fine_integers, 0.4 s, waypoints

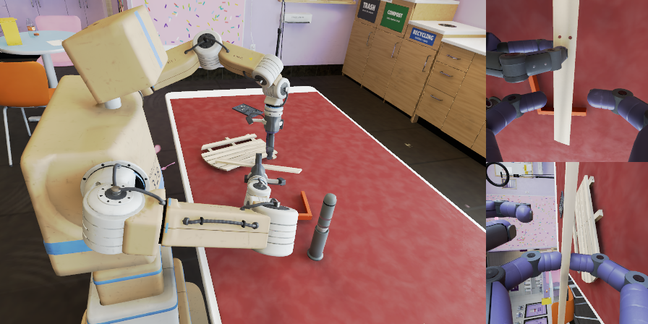R 447 153 128, 32 92 -22, -7 -20 -98, 1, tips 0 -11 130, 0 7 130. L 482 146 165, -7 -20 -98, 31 93 -21, 38, tips 0 28 130, 0 -27 131. Base. Camera 112 -711 758, 26 79 -56, 96 -27 6
44728,15272,12816,-17693,2965,-2399,133,0,-1066,12999,0,727,12952,48156,14619,16497,-4899,-30502,3234,3786,0,2750,13024,0,-2696,13079,0,0,0

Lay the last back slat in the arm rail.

44731,15252,12821,-17696,2969,-2396,0,0,-81,12393,0,-677,12139,47616,13984,14748,-5973,-30313,2781,3793,0,2767,13026,0,-2708,13070,10,17,0
